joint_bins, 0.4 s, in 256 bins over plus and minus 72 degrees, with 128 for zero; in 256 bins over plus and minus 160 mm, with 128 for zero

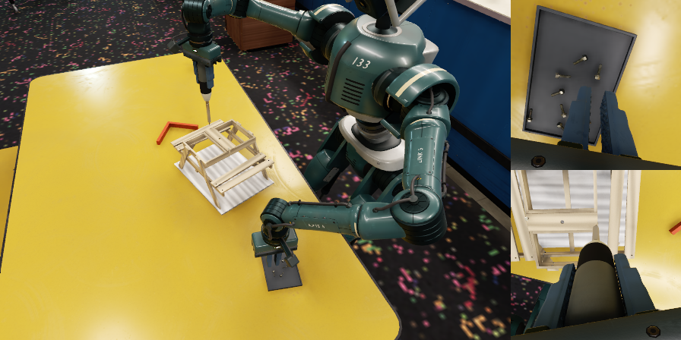R joints 104 44 -85 96 102 -103 24, 469 -208 347, 1 0 -100, 49 -87 0, 36. L joints 82 53 -110 99 80 -64 130, 442 273 46, 0 0 -100, 99 -16 1, 11. Torso joints 408. Base. Camera 667 712 885, -26 -66 -70, -93 37 0

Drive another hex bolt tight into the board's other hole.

125 129 127 131 126 131 129 0 123 126 128 123 126 132 127 26 128 128 128 128
